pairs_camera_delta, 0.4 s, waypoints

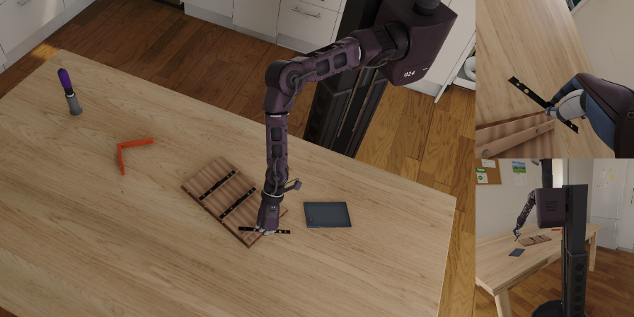R 85 213 1280, -23 51 83, 2 86 -52, 0, tips 13 31 105, 13 48 106, 5 37 59, -8 34 52, -18 34 47. Base. Camera 1208, 6 -62 -79

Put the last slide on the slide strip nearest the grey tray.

position x=-6 y=-26 z=+19 rotation rx=+3.3 ry=-11.9 rz=-24.4 thumb thumb_x=+1 thumb_y=+6 thumb_z=-2 index index_x=+1 index_y=-5 index_z=-1 middle middle_x=+0 middle_y=+0 middle_z=+0 ring ring_x=+0 ring_y=+0 ring_z=+0 little little_x=+0 little_y=+0 little_z=+1 | base forward=+0 left=+0 turn_left=+0.0
